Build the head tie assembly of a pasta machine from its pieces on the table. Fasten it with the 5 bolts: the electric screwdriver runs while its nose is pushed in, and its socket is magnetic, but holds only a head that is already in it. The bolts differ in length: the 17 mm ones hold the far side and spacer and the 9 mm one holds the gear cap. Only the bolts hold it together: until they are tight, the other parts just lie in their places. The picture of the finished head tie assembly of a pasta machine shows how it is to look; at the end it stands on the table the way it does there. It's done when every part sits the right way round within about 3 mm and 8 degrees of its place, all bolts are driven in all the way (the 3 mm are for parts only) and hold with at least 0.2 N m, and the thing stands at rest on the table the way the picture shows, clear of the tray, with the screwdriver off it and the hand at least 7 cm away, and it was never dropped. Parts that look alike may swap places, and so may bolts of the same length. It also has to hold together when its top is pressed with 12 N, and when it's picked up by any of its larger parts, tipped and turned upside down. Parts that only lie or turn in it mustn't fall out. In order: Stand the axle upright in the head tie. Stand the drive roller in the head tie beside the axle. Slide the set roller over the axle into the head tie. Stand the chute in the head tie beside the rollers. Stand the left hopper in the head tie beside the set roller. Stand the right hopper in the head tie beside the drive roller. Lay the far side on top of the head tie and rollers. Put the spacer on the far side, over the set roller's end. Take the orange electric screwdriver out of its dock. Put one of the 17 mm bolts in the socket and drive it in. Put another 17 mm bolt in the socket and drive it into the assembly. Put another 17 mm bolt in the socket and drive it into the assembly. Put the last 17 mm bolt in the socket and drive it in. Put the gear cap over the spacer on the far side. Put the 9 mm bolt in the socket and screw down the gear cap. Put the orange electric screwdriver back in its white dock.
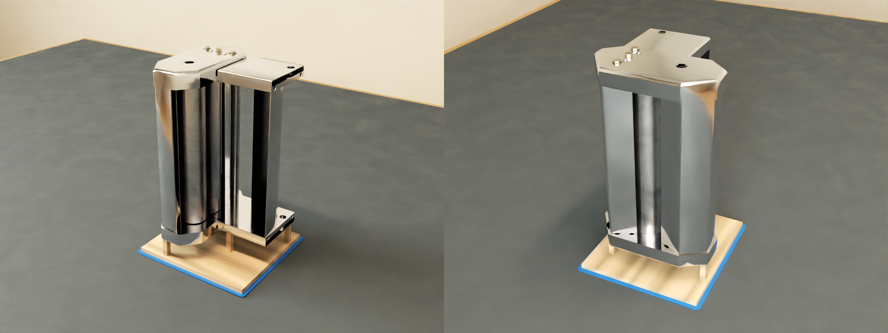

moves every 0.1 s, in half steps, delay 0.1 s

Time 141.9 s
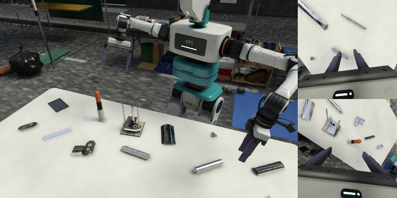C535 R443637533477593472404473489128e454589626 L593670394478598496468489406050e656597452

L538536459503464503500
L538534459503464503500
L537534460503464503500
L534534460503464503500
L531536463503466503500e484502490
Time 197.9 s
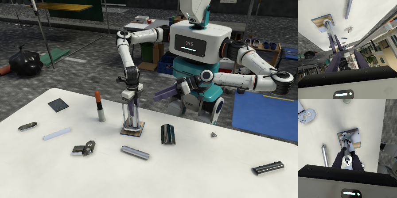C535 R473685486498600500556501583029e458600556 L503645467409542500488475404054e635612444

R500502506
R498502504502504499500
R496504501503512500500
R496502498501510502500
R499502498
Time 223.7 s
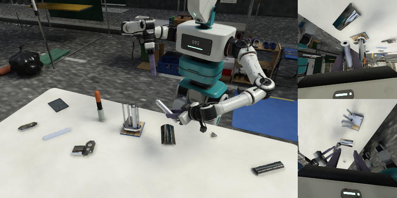C535 R503634509513593465507535594052e462595595 L523674472445551566430515430029e627627457

R531490505482470497500 L504478541523518517500
R530496501479470497500 L507478544523518517500
R529504496479472497500 L508476549524518519500
R528514489479472497500 L509474553524518519500
R527524485485478497500 L508474549520516517500
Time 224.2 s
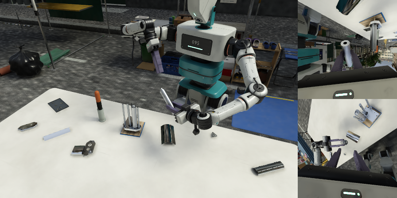C535 R512632510526584453482552583052e459601602 L525668484452525584416515448029e622636460

R519528486493488498500 L507478542516514513500
R512520490 L504486526
L502496509503502503500
R500502500 L501498502501500502500e500494497
hold
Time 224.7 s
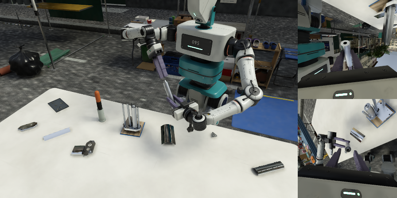C535 R516638507533580450474558577052e459606601 L526664493459510591410512458029e620640462

hold
hold
hold
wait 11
R506514492
R513532481
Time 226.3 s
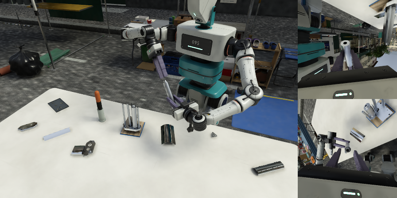C535 R516638506533580450474558577052e459606601 L526664493459510591410512458029e620639461

R516544476
R516546476
R517544477
R516542476
R513536478
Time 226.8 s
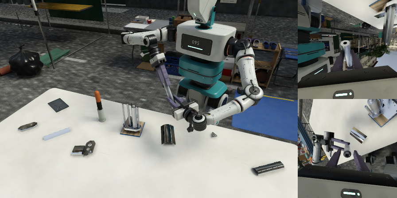C535 R521650500533580451474558577052e460611595 L526664493459510591410512458029e620639461

R510528484e502508487
R509520489
R506512492
R503506495
hold
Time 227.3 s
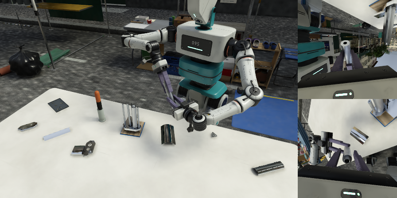C535 R523656496533580450474558577052e461614591 L526664493459510591410512458029e620640461

hold
R500500500500500500460
R500500500500500500460
R500500500500500500460
hold
R501500502500500500469
hold
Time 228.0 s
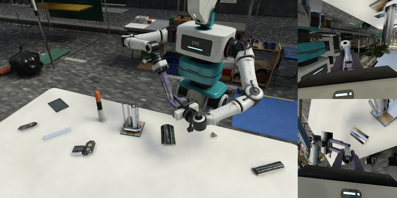C535 R523656496533580450474558577029e461614591 L526664493459510591410512458029e620640461

hold
R500500500
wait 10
L500500500500500500525
hold
hold
hold
hold
